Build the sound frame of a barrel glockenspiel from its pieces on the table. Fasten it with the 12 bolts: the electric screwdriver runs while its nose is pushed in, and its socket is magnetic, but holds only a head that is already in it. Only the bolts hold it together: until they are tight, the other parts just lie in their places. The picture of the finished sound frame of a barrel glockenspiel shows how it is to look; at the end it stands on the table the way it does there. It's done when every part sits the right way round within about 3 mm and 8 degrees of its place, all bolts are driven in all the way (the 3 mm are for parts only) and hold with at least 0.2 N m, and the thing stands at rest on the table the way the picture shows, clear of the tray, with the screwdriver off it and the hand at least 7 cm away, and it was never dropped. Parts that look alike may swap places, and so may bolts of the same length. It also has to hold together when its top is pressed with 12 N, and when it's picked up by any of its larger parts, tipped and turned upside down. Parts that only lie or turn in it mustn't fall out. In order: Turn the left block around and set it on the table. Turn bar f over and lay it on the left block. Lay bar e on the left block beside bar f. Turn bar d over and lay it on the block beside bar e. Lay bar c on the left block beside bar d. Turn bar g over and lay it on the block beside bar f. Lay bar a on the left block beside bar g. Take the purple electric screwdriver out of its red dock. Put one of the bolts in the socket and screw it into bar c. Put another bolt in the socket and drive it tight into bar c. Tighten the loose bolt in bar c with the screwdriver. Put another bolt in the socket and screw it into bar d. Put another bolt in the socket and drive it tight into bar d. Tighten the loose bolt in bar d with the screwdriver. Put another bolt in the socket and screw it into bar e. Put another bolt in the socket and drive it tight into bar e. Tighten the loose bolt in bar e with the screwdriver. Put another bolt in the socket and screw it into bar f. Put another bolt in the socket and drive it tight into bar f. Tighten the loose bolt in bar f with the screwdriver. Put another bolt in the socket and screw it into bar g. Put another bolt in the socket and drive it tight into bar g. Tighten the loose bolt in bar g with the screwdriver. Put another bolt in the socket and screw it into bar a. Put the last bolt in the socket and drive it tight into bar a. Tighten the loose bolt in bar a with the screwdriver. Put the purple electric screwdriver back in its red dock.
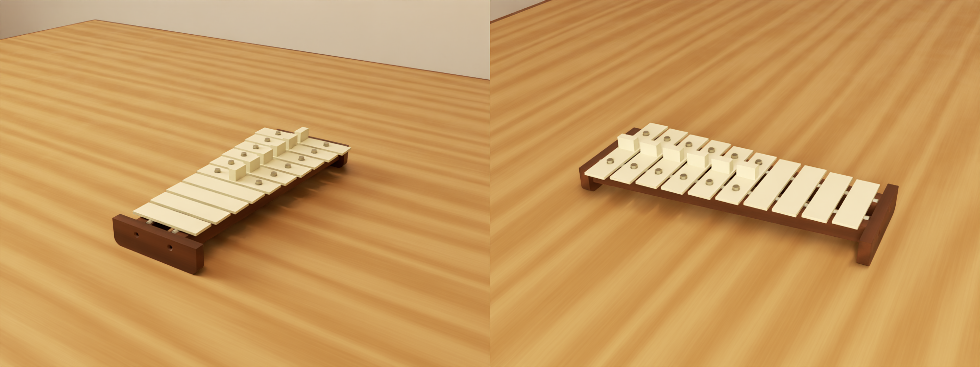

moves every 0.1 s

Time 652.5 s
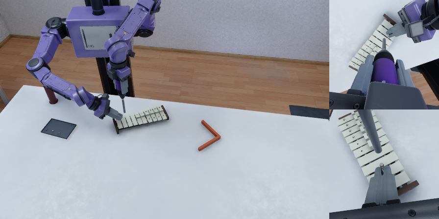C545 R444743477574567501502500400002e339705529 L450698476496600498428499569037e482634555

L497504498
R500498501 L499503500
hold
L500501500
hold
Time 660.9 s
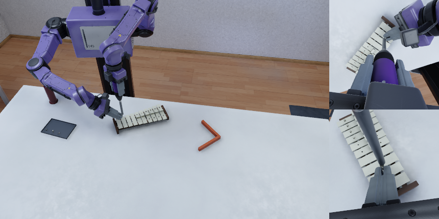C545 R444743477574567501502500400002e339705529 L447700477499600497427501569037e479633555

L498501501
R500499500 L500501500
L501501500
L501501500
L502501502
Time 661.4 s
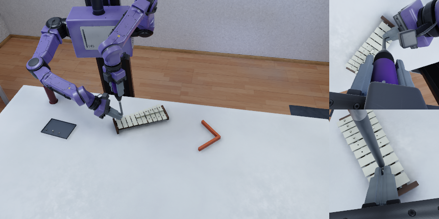C545 R445743477574568501502500400002e339705529 L447701477499600497427501569037e478634554

L501500503
L498500503
L496500501
L496500498
L498500496
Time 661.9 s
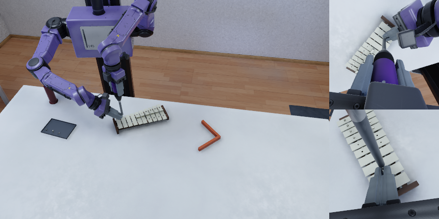C545 R444743477574568501502500400002e339705529 L446701477501600497427502569037e478633555

R500498500500500499500 L502500497
L504500499
L503500503
L501500504
L498500504
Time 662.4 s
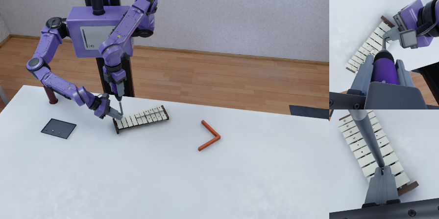C545 R445743477574567501502500400002e339705529 L447701477499600497427501569037e478633555

L497500501
L498500499
R500499500 L499501498
L500501499
L500501501500503500500
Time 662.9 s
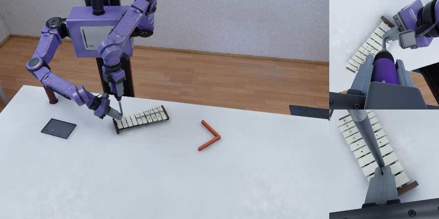C545 R445743477574567501502500400002e339705529 L446701477500600498427502569037e477634554

L499501501500511500500
L498501501500522500500
L498500500501533500500e514508493
Re500504501 L499500500501540500500
L499500501501544501500
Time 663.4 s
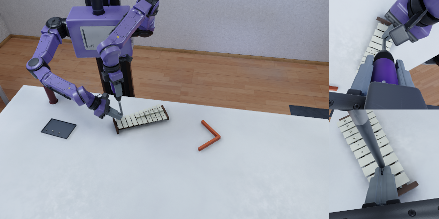C545 R444743477574567501502500400001e339705529 L446701477501600498453502588037e481635553

R500499501 L500500501501545501500
L500500501501545501500
L500500500501545501500
L500500500501545501500
L500500500501540501500
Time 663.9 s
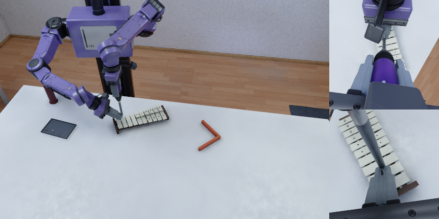C545 R444743477574567501501500400001e339706529 L446702477500600500516500599037e487640550

L500500501500529501500
L499500501500517501500
L499499501500508501500
hold
hold
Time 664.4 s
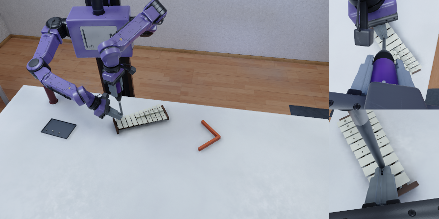C545 R444743477574567501502500400001e339706529 L446702477500600501542499591037e488642549

hold
hold
hold
hold
hold
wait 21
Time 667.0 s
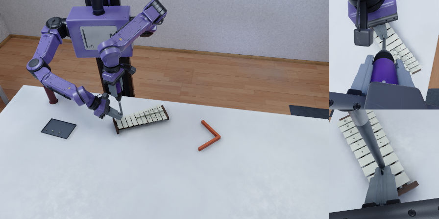C545 R444743477574567501502500400002e339706529 L446702477500600501542499591037e488642549

R500500500500500500514
R500500500500500500507
hold
R500500501
hold
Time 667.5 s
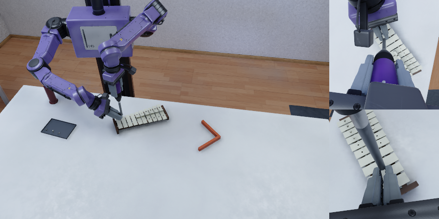C545 R445743477574567501502500400007e339706529 L446702477499600501542500591037e489642549

R495499501
R489498501501501502500
R473499500506503506500 L502499502
R456501499512506512500 L505500505500499500500
R440504498517510519500 L515502513500496500500
